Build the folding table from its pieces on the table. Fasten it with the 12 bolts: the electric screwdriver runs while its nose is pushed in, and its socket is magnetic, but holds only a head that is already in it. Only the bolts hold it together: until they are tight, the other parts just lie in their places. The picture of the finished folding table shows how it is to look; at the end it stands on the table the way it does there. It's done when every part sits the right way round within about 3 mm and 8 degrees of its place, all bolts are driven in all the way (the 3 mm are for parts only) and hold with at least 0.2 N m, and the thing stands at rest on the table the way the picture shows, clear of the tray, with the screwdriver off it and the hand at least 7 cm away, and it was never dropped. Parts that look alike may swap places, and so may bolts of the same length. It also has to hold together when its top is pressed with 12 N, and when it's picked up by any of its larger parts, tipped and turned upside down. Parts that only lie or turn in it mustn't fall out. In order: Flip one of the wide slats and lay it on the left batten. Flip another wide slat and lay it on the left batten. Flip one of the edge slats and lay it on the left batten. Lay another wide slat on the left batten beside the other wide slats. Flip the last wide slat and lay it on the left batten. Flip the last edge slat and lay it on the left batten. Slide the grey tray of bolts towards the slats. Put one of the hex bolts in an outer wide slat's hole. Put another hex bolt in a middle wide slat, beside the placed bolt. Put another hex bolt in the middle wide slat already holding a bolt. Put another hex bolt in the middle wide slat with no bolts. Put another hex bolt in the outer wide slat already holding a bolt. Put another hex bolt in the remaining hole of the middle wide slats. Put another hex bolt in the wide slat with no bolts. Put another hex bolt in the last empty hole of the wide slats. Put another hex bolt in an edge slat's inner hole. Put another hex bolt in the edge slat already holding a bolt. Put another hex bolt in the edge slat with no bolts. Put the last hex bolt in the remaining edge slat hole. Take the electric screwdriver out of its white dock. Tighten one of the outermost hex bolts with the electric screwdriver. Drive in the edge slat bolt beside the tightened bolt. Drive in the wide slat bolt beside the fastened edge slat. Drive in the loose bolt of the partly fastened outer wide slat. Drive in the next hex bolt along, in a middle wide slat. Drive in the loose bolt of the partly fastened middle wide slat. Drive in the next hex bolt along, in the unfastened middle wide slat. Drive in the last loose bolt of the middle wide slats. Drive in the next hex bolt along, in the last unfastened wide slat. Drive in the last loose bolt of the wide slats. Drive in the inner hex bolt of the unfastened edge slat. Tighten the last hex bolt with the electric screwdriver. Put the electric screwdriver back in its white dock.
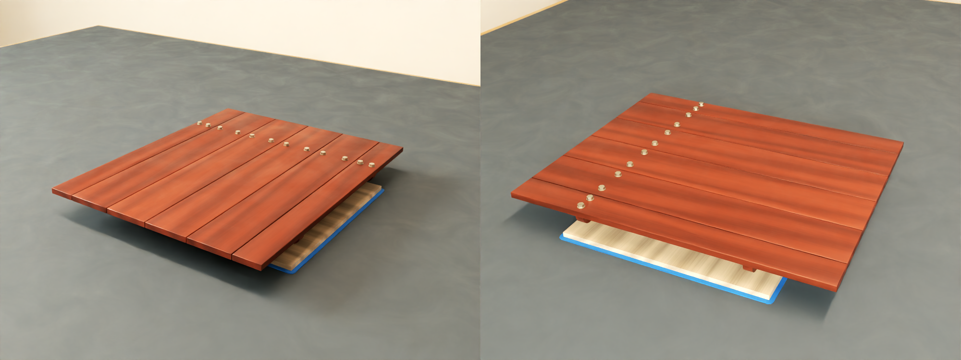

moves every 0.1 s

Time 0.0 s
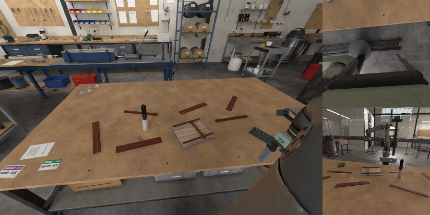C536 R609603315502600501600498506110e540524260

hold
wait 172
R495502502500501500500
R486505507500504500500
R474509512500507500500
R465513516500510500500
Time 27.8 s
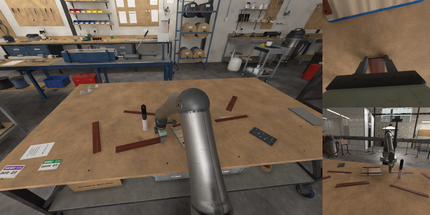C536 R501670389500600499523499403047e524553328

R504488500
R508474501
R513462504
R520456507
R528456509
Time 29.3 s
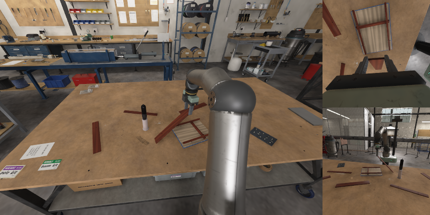C536 R544613401500600499524499403048e542540312

R467468490
R456473487
R454479487
R452484486
R451488486
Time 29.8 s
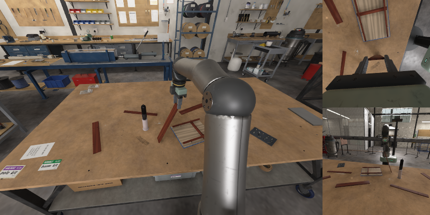C536 R522599394501600500523499403048e535536305

R450492486
R454496487
R465498491
R477499495
R489500498
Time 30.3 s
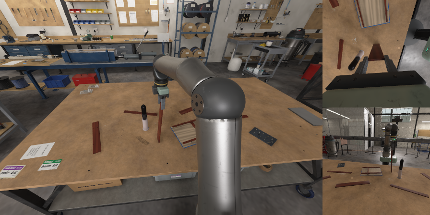C536 R501595388500600499523499403048e528535303

hold
R501501500
hold
hold
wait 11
R499501500
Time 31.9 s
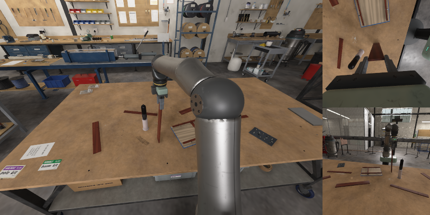C536 R500595388500600499523499403048e528535303

R491501498
R479501495
R466502490
R456503487
R451506486
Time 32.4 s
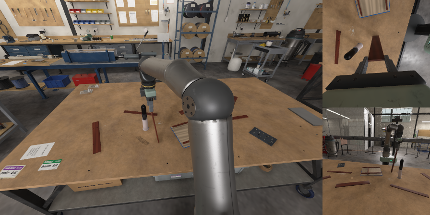C536 R484596384500600499523499403048e523535303

R449510485
R450515485e484507506
R452518487
R455522488
R455526488
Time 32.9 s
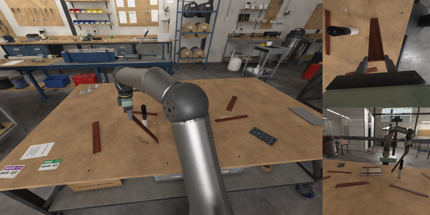C536 R457606376500600499523499403048e513539307

R457528488
R459530489
R463534489
R466538491501500500500
R469541492
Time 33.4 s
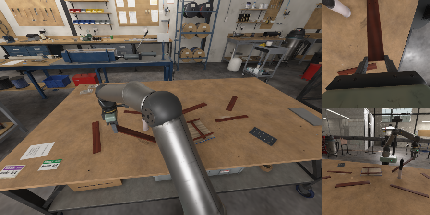C536 R436625370501600499523499403048e501547311

R472543492
R475545493e482520512
R478546493
R482546494
R485547495
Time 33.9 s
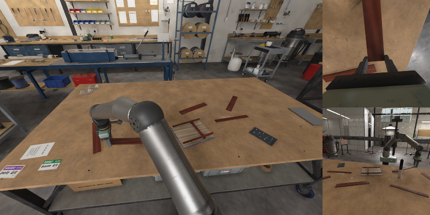C536 R424650367501600499523499403048e490558317

R489547497
R492545498
R496535499
R498524499
R499512499
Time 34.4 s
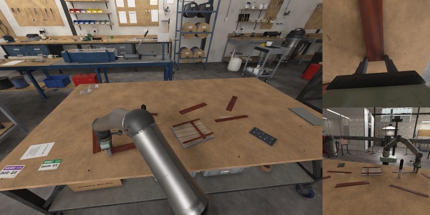C536 R421669366500600499523499403048e483568321

hold
hold
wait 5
R500500500500500500517
hold
hold
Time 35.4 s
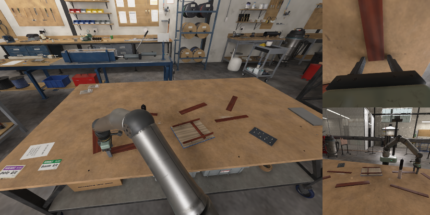C536 R421670366500600499523499403065e482569321

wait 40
R500497500
R501489500
R505480501
R515475504e517483499
R527475508
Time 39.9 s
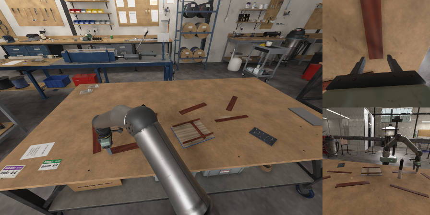C536 R424662366500600500523500403065e486564320

R537482511
R541489512
R542494512
R540497511
R538499510
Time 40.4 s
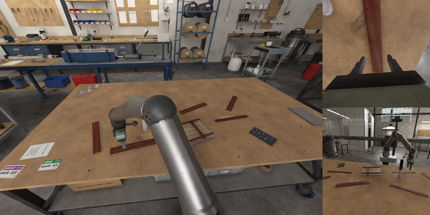C536 R445656373500600500523500403065e500554320

R533502509
R523505506
R513508504
R506506502
hold
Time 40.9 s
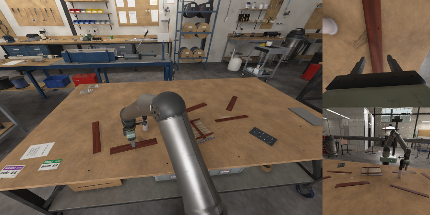C536 R456659376500600500523500403065e505553321

hold
hold
hold
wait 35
R500505500
R500515500
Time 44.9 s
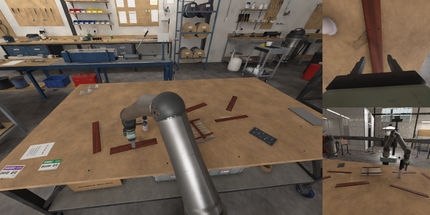C536 R456660376500600500523500403065e505553321

R500521500
R500522500e499511510
R500517500
R500510501
hold
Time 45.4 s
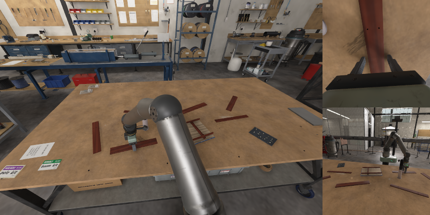C536 R456669376500600499523499403065e504558325

hold
R500500500
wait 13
R500500500500500500493
hold
R500500500500500500493
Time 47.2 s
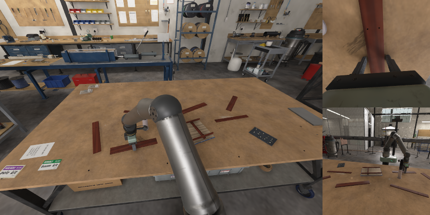C536 R456669376500600500523500403058e503558325

R500500500500500500493
R500500500500500500493
R500500500500500500493
R500500500500500500493
hold
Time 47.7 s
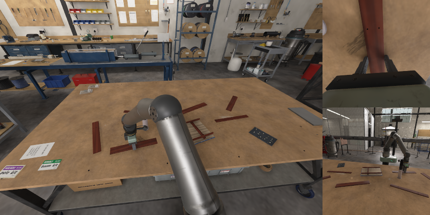C536 R456669376500600500523500403047e503558325

R500495500
R500485500
R503472501500498500500
R509462502499495500500
R517460504499491500500
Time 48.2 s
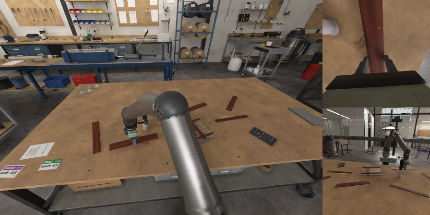C536 R459656377500600499529499404047e507552321

R527467507500485500500
R536478510500480500500
R541489512500477500500
R543496513499476500500
R544499512499476500500
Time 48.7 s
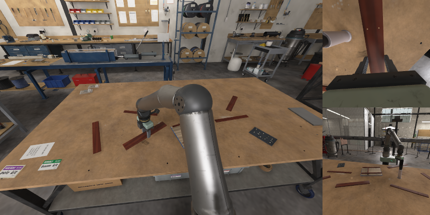C536 R480647383501600499564499423047e521546319

R545500512500476500500e530499504
R545500513500476500500
R545500514500475500500
R543500514500475500500
R542500513500475500500
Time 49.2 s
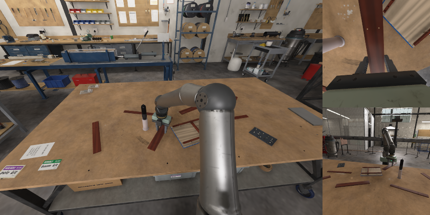C536 R504647391501600500592499461047e537546320

R543500512500476500500
R545500512500476500500
R545500513500476500500e530506502
R544500514500475500500
R544502513500475500500
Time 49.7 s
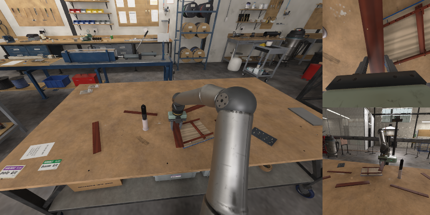C536 R527648398501600501600499508047e552549322

R540506512500478500500
R534515510500481500500
R524521507500486499500
R512523503501493499500
R503519500
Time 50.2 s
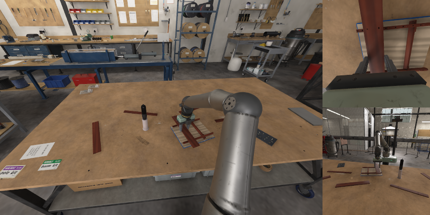C536 R540656402501600501594498533047e562556325

R500512499
R499506499
R499503500
hold
R500500500
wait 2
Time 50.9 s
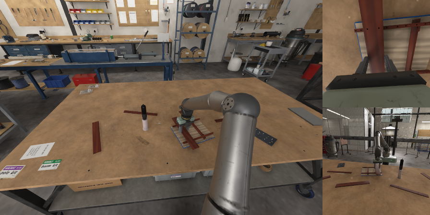C536 R540660402502600501595498533047e562557326

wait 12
R500501500499499501500
R500502500
R500503500
R500503500
R500503500
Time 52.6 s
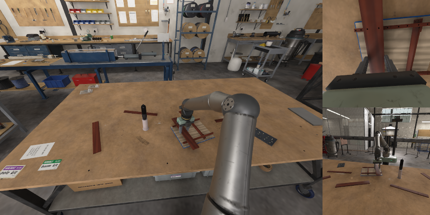C536 R540661402501600500594499533047e562558327

R500503500500500500514
R500502500500500500511
hold
hold
hold
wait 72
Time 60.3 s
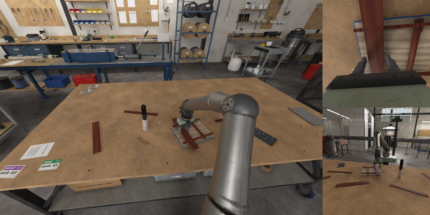C536 R540662402501600500594499533058e562558327

R499494500
R498483500
R489474498500500500506e497489491
R473470494
R460477490
